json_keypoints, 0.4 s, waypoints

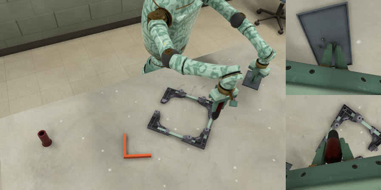R 612 -455 218, -2 0 -100, -51 -86 1, 32. L 644 57 15, -1 0 -100, 96 -27 -1, 9. Base. Camera 774 -1204 1086, -41 51 -75, 78 63 0
{"right": {"points": [613.7, -455.0, 338.2, 624.6, -432.3, 218.1, 598.5, -476.8, 218.4]}, "left": {"points": [645.0, 57.4, 135.1, 658.2, 53.6, 15.1, 630.3, 61.3, 15.2]}, "base": [0.0, 0.0, 0.000]}

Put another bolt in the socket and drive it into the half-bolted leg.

{"right": {"points": [613.4, -454.8, 339.4, 616.4, -445.8, 219.3, 606.3, -463.0, 219.4]}, "left": {"points": [644.6, 57.5, 134.3, 653.6, 55.0, 14.3, 634.3, 60.3, 14.4]}, "base": [0.0, 0.0, 0.001]}
